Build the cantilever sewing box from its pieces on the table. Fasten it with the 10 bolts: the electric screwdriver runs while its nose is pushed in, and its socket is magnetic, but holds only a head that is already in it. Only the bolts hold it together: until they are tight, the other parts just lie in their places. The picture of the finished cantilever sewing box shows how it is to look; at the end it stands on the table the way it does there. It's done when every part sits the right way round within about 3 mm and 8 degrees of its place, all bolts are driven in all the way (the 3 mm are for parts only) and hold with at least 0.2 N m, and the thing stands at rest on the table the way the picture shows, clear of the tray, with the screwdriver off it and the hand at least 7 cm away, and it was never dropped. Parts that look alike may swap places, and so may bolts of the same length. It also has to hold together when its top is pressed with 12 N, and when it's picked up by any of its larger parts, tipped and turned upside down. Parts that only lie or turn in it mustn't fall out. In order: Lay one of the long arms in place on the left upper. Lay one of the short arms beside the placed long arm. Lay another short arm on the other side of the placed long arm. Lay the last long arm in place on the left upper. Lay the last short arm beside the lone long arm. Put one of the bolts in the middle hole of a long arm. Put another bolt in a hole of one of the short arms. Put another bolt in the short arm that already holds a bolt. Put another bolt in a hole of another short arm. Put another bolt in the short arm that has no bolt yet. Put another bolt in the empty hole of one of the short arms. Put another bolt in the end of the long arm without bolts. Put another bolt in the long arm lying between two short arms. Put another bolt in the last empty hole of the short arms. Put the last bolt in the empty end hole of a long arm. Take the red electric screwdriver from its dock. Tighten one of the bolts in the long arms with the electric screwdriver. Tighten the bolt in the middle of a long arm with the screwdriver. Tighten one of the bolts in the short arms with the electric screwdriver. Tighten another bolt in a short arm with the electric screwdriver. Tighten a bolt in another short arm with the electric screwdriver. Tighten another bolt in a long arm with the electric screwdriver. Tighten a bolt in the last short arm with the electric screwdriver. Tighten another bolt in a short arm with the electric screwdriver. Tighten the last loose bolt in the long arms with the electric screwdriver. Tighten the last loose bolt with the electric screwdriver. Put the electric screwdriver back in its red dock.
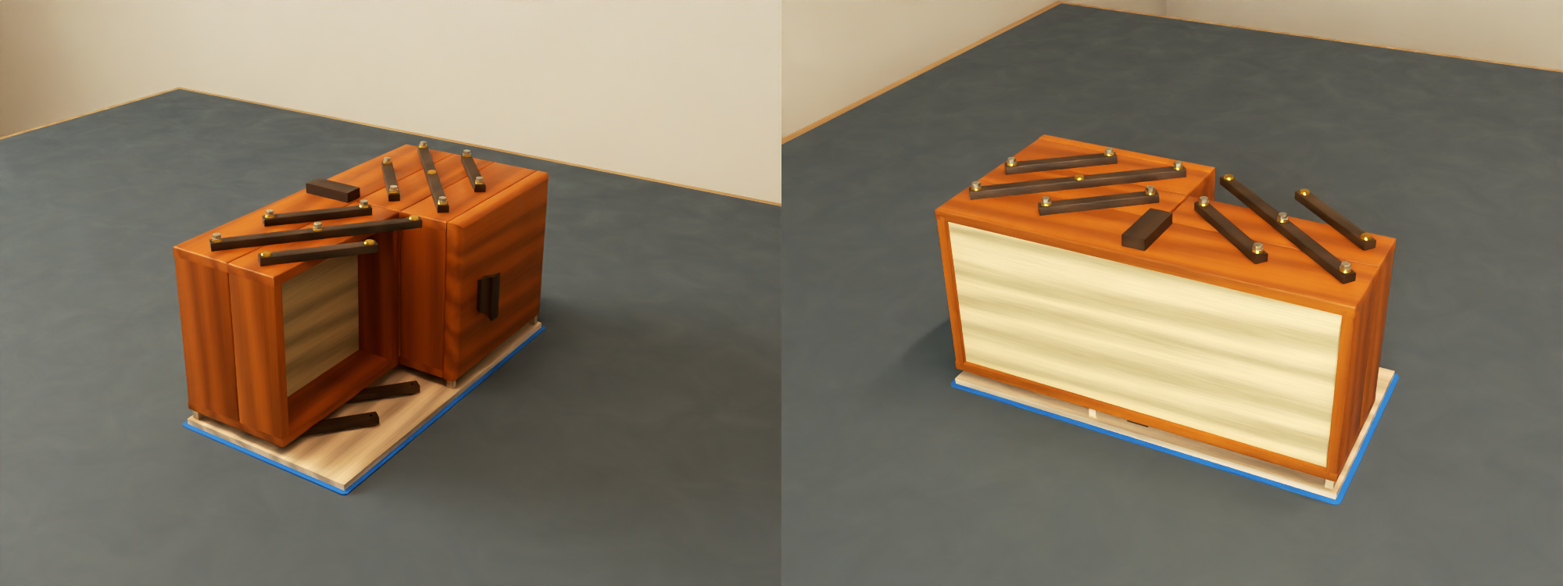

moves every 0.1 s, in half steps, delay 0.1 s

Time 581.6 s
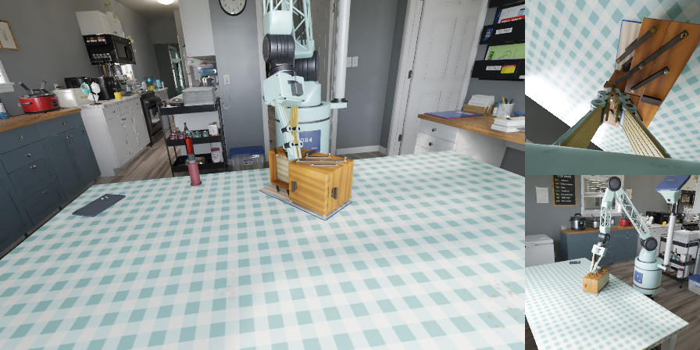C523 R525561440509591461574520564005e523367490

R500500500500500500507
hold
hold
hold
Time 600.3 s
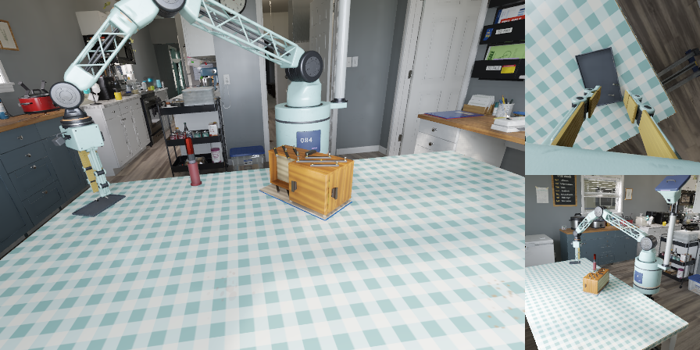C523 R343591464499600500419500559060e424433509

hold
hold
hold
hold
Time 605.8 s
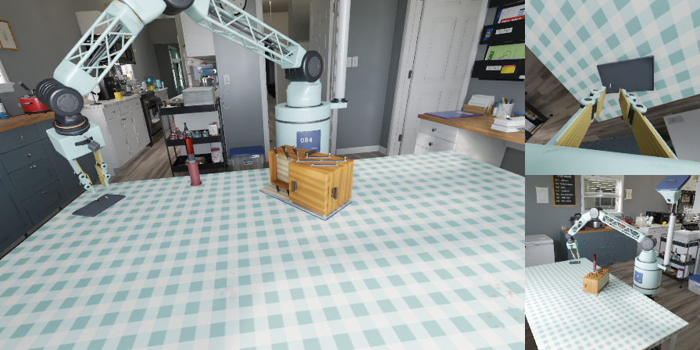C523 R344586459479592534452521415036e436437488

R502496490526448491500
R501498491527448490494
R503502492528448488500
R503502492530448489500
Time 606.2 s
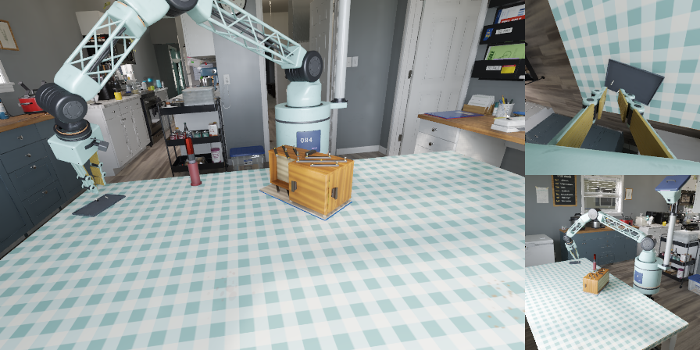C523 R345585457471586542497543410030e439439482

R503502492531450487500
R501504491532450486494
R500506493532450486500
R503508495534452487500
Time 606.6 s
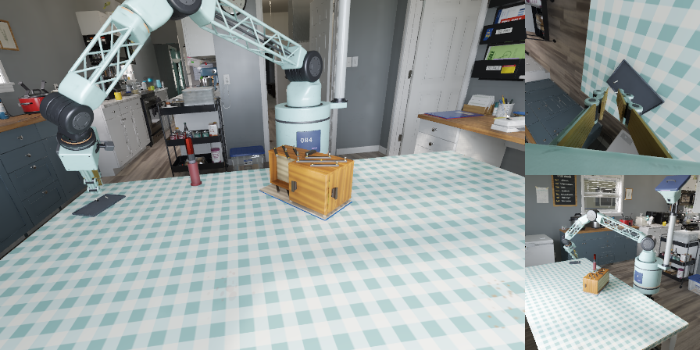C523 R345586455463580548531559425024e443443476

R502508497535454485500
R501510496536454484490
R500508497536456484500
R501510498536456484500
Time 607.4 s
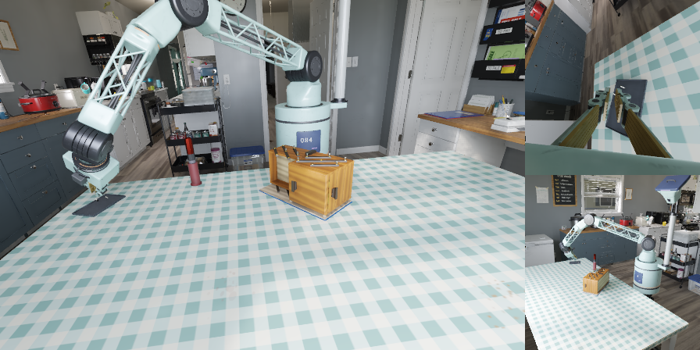C523 R345590454446562557579561508014e447452467

R501508498540460482500
R500510497542462483500
R500508497543462481500
R500510500544462479500
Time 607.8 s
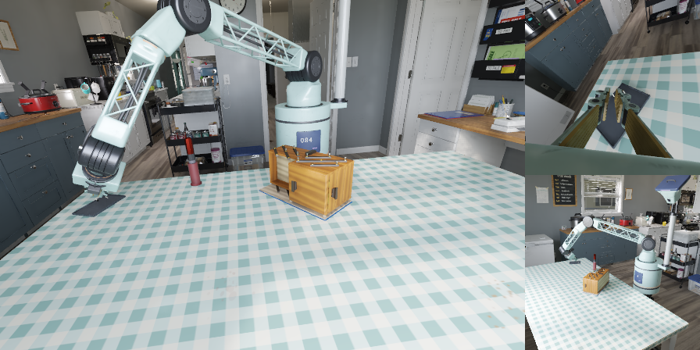C523 R345592454438554558579539548014e449457463

R500508503544464482500
R500510500544466482500
R500510497542470483500
R500510497536474484500
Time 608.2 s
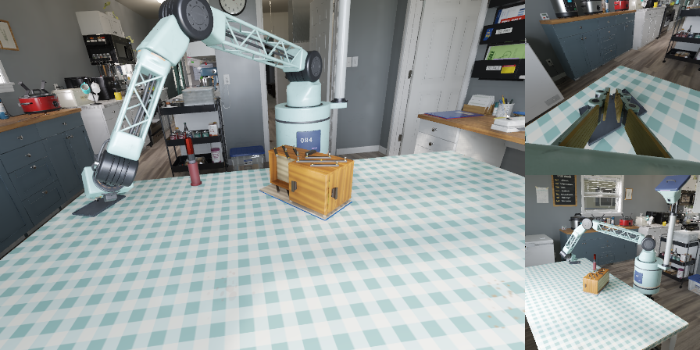C523 R345594454432545557568511572014e451462460

R501514498521484491500
R500512500510492497500
R500508500
hold
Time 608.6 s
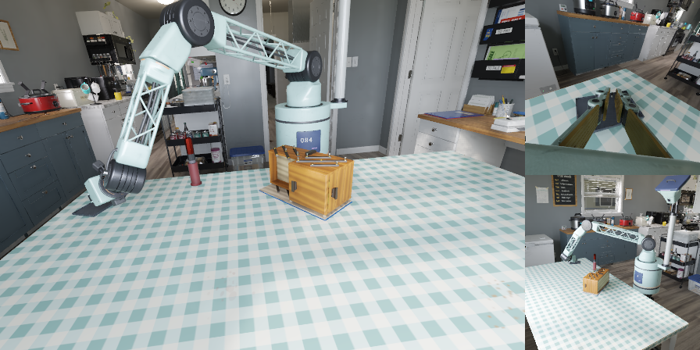C523 R345596454429543556562500578014e451465459

hold
hold
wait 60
R498500503
R495500504
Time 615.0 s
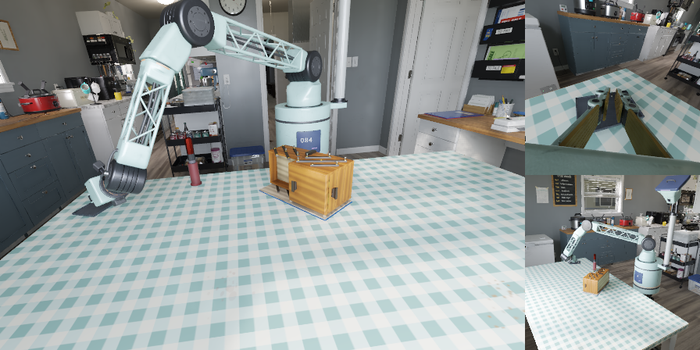C523 R345596454429543556562500578014e451465459

R493502507500496500500
R490504510500494500500
R489504512
R489506509
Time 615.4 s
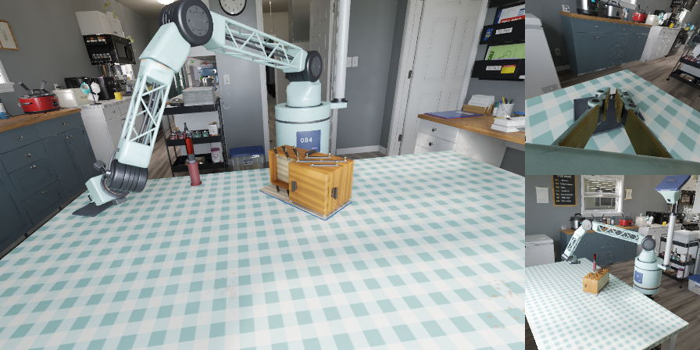C523 R343597456428543554560500580014e449464461

R490506508
R493506507
R495504504
R496502502
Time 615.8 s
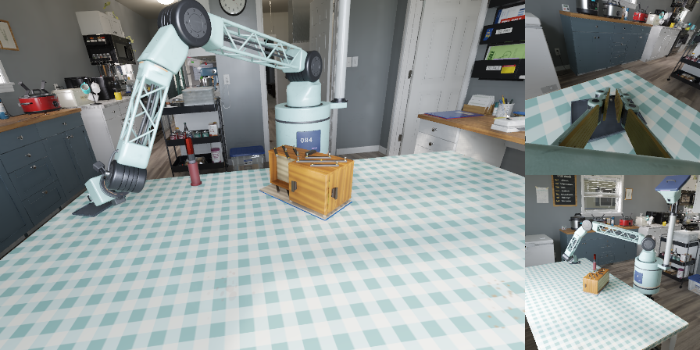C523 R341598457428543554560500580014e448466462

R499504502
R499506502
R500506500
hold
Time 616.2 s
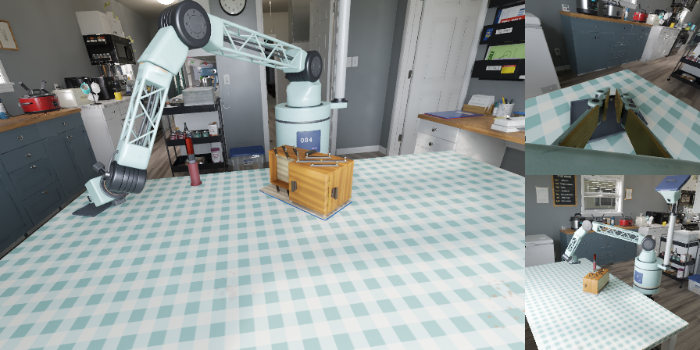C523 R341599457428542554560500580014e448466462

R500504500500500500493
R499504502500500500493
R499504502500500500493
R500504500500500500493
hold
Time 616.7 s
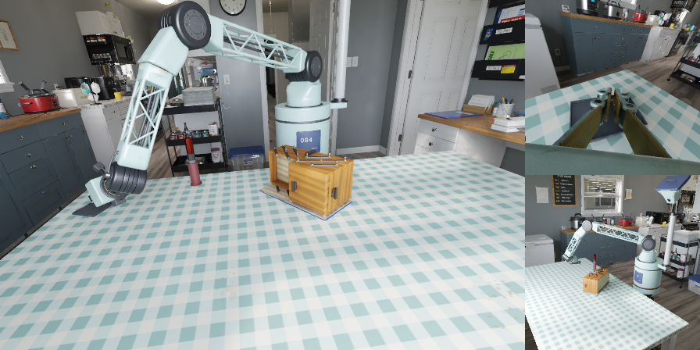C523 R341599457427542555560500580006e448467462

hold
hold
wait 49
R500502500
R500498500
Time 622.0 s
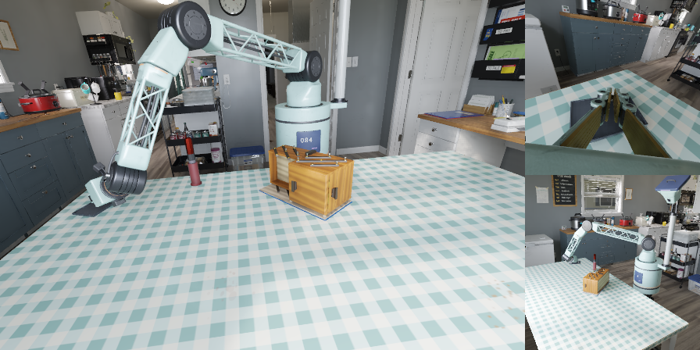C523 R341599457427542555560500580006e448467462

R500488500498500499500
R503472500
R513460499496500495500
R532450496494500491500
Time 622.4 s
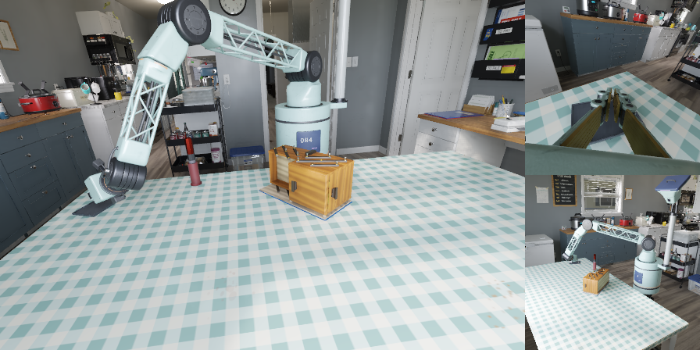C523 R343592457428544553559501580006e449460463

R555448492492500487500
R577448488491500481500
R591454486491502479500
R596458485491504479500
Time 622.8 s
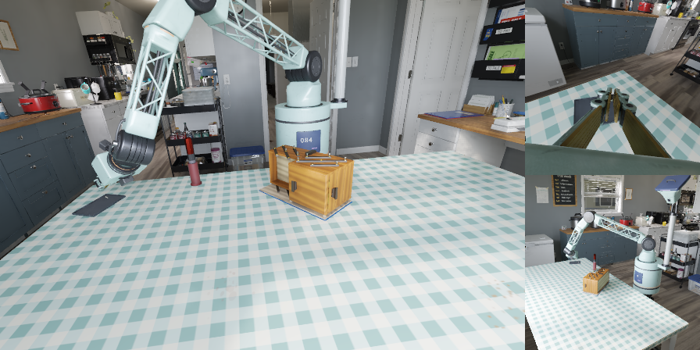C523 R358583455431554548557501582006e458438464

R598462483489504478500
R598466483489502478500
R596468485489502478500
R599470484489502478500
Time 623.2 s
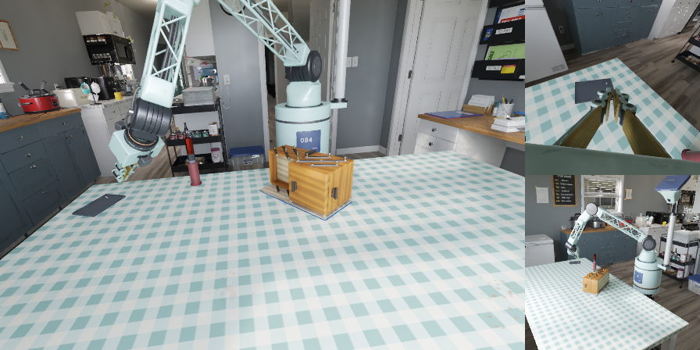C523 R382574451439568541556500583006e470419467

R601472485489502478500
R599474484488502475500
R599474484488502475500
R599474484490502476500
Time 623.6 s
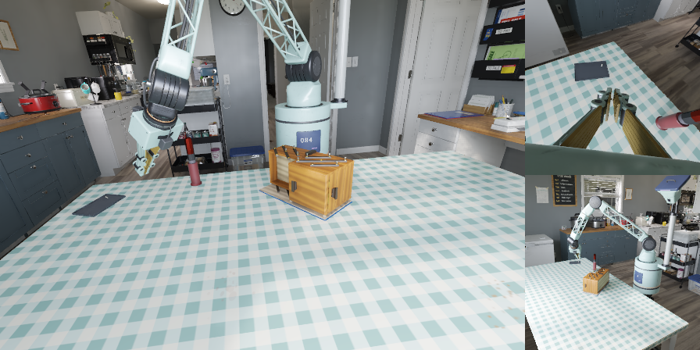C523 R401569448448578535555500583006e481403471

R602476484489500478500
R602476484489500478500
R602476484487500476500
R600478483488500475500
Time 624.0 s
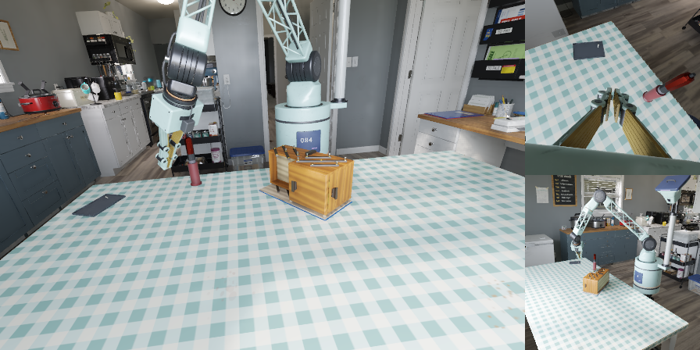C523 R423563444458587527553500584006e492390477

R602480484488500475500
R603480482488500475500
R602480484490500476500
R602482484490500476500
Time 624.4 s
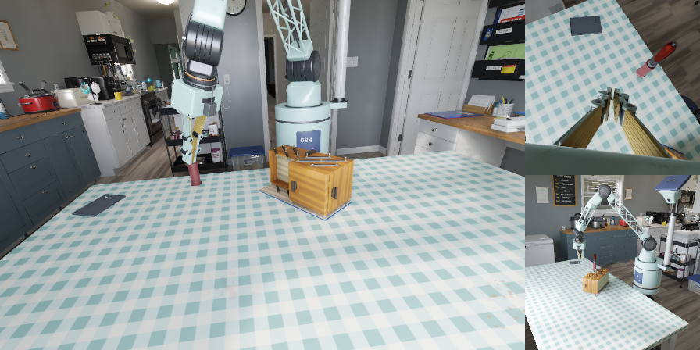C523 R448558440471594518552500585006e502380482

R603482482487500476500
R603482482487500476500
R603482482488498475500
R602484484488498475500
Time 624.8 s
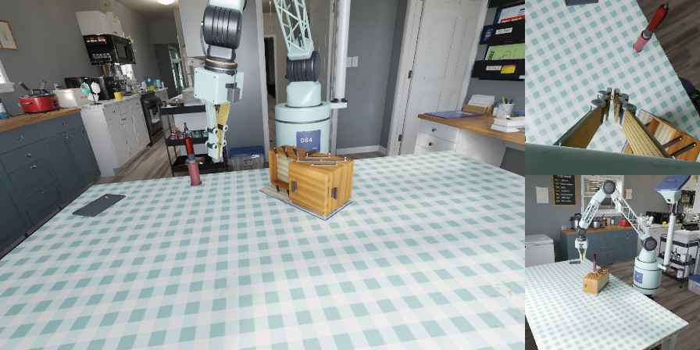C523 R468554437482598510551500586006e511372488

R604486485488500475500
R605486483487500476500
R603488482488498475500
R603490482488498475500
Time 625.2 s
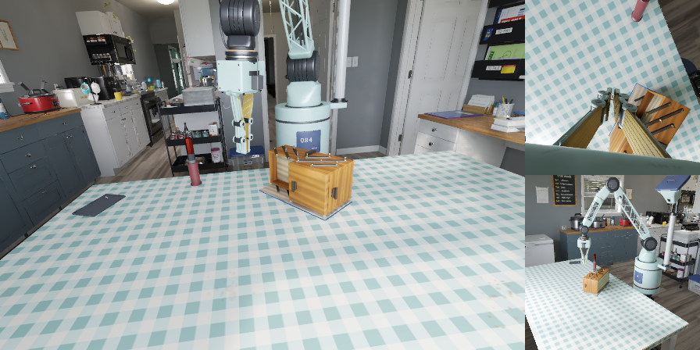C523 R491551434496600502550501586006e519367492

R603492482487498474500
R604494480486498475500
R603496482487498476500
R605502483487498476500
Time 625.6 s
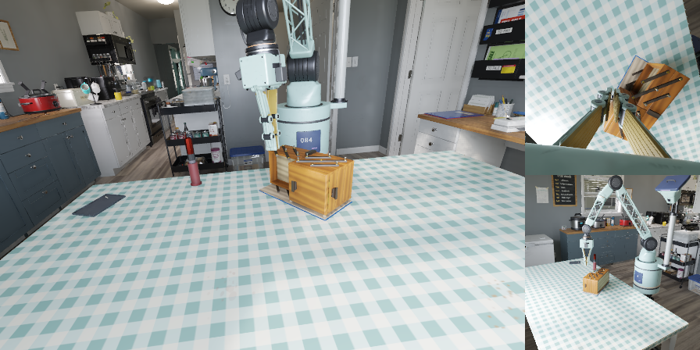C523 R513549430510599493549502587006e525364494

R599512484487498476500
R584520485488498479500
R561528489493498483500
R533530491
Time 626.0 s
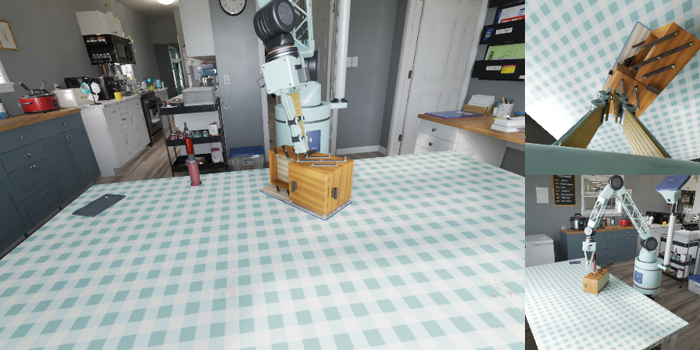C523 R532554428522597486548502588006e529366490

R512530496497500493500
R503522500
R500512500
hold
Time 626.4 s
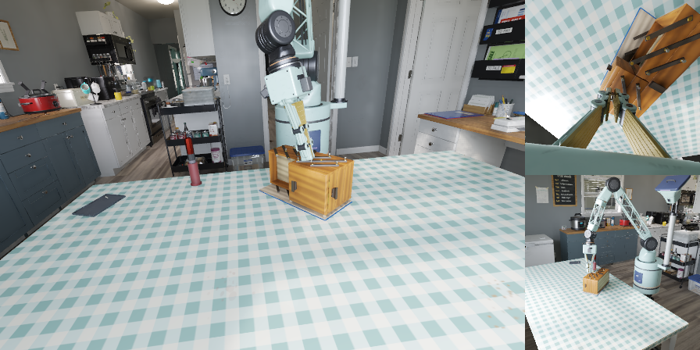C523 R533558427524596485548501588006e527369486

hold
hold
hold
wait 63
R500506500
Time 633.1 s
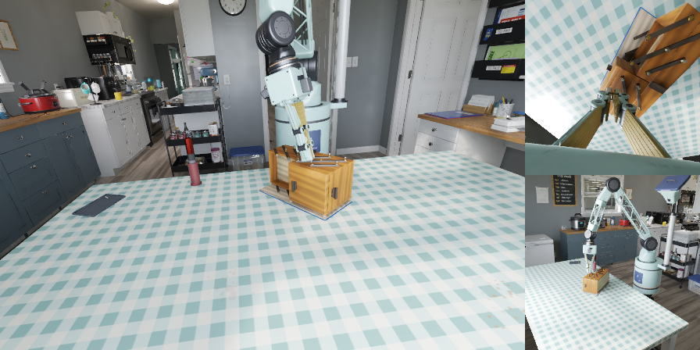C523 R533558427524596485548502588006e527369486

R500514500
R498514499
hold
hold
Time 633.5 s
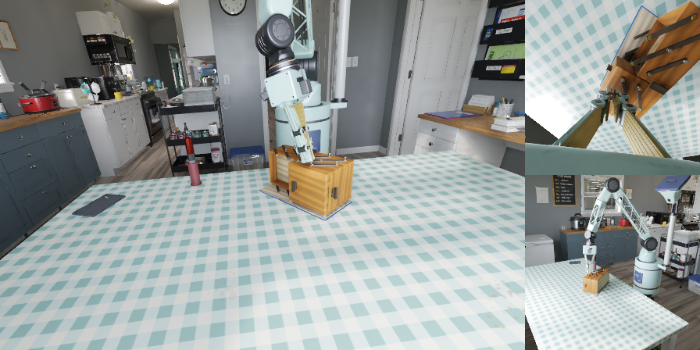C523 R533559427525596485548502588006e526370485

R500508500
hold
hold
hold
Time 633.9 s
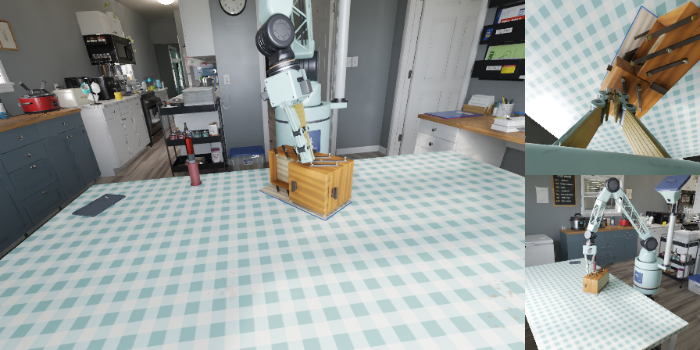C523 R533560427524596485548502588006e526370485

hold
hold
hold
hold
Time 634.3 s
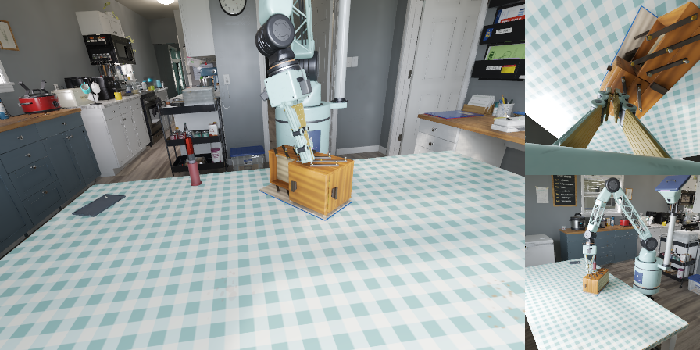C523 R533559427524596485548502588006e526370485

hold
hold
hold
hold
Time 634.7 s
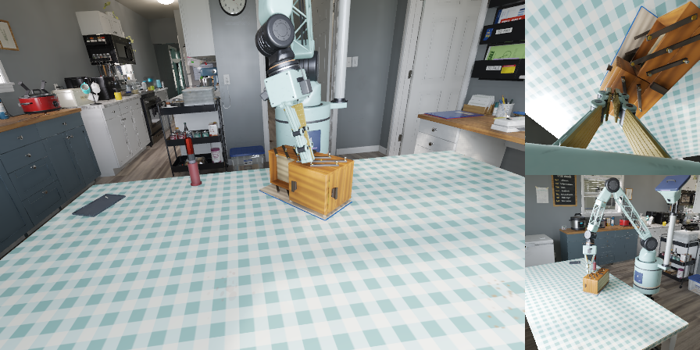C523 R533560427524596485548502588006e526370485

hold
hold
hold
hold
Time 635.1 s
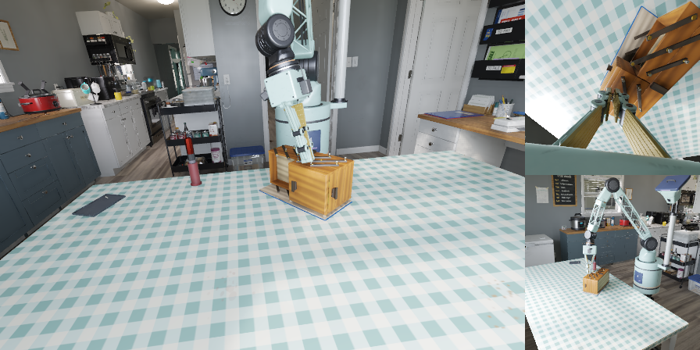C523 R533560427524596485548502588006e526370485

hold
hold
hold
hold
hold
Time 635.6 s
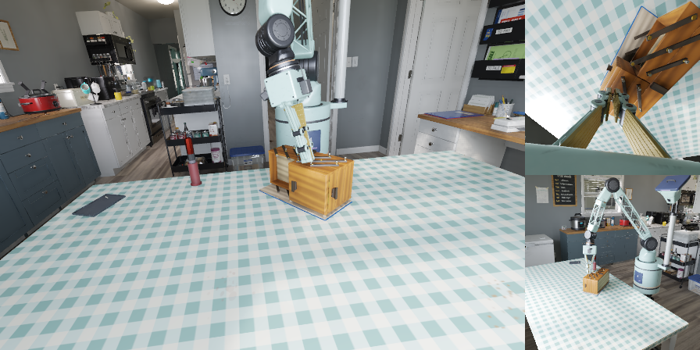C523 R533560427524596485548502588006e526370485

hold
hold
hold
hold
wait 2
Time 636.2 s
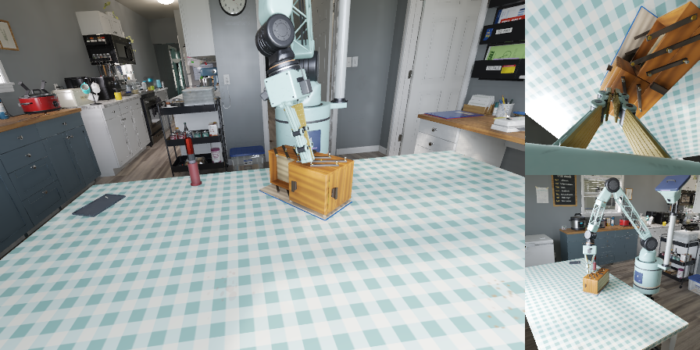C523 R533560427524596485548502588006e526370485

hold
hold
hold
hold
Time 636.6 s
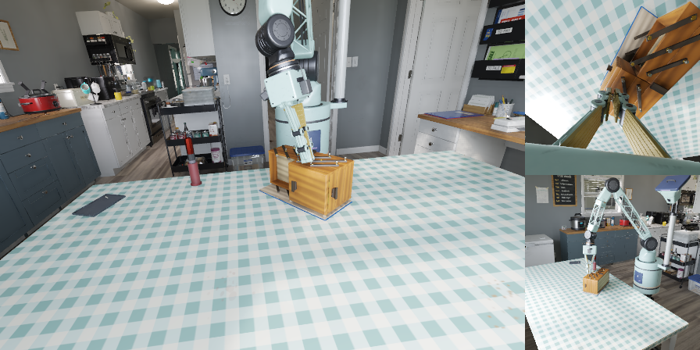C523 R533560427524596485548502588006e526370485

hold
hold
hold
hold
hold
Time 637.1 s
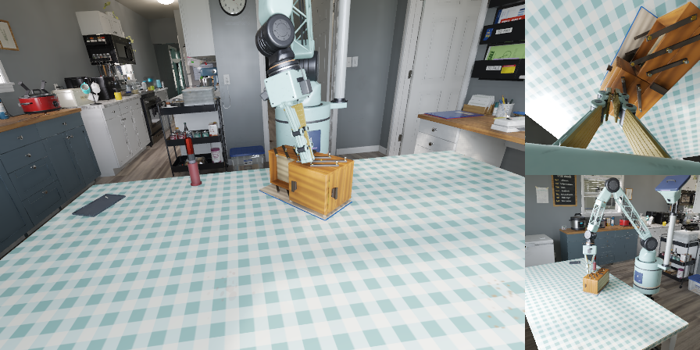C523 R533560427524596485548502588006e526370485

hold
hold
hold
hold
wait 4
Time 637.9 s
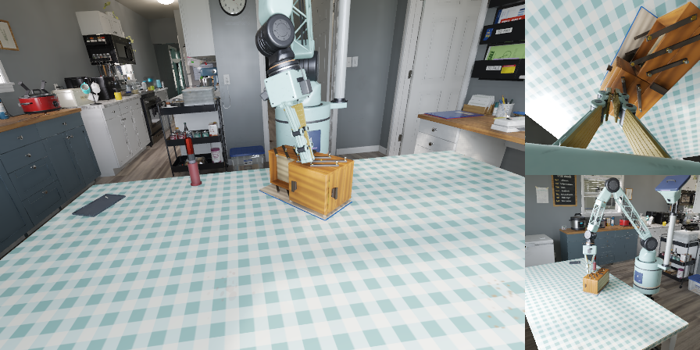C523 R533560427524596485548502588006e526370485

hold
hold
hold
hold
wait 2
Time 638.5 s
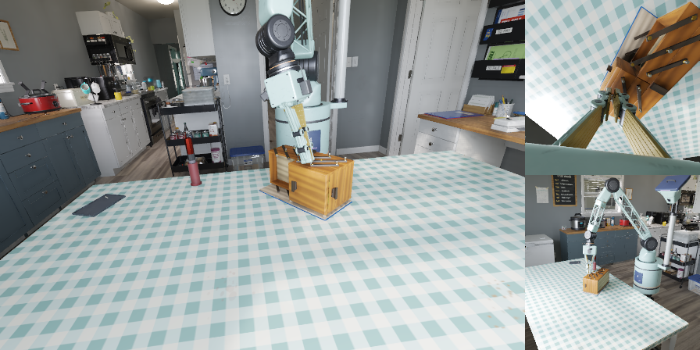C523 R533560427524596485548502588005e526370485

hold
hold
hold
hold
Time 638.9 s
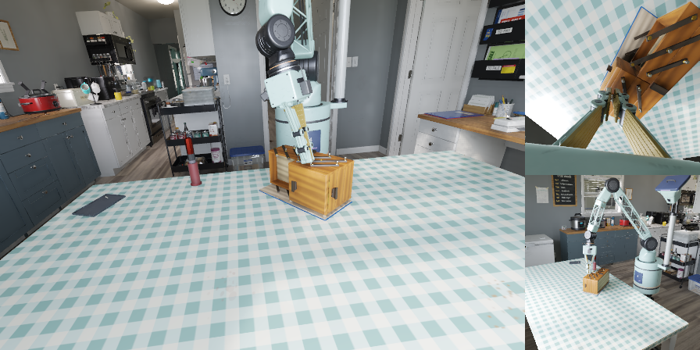C523 R533560427524596485548501588005e526370485

hold
hold
hold
hold
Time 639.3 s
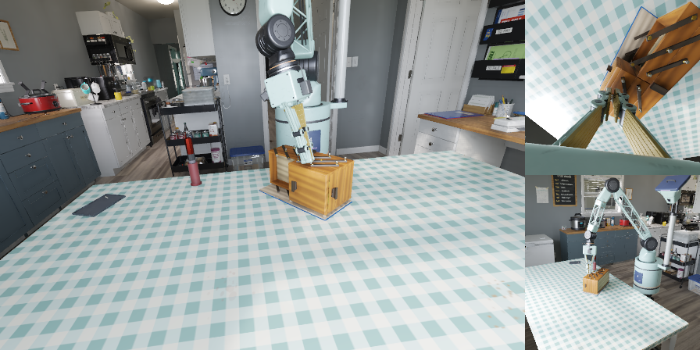C523 R533560427524596485548502588005e527370485

hold
hold
hold
hold
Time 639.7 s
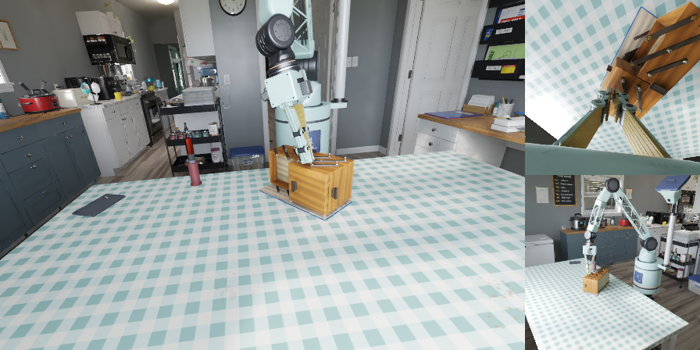C523 R533560427524596485548502588005e527370485

hold
hold
hold
hold
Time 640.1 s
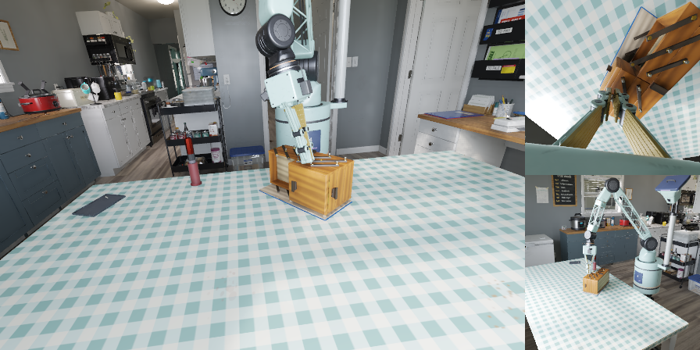C523 R533560427524596486548501588005e527370485

hold
hold
R500498500
R500492500
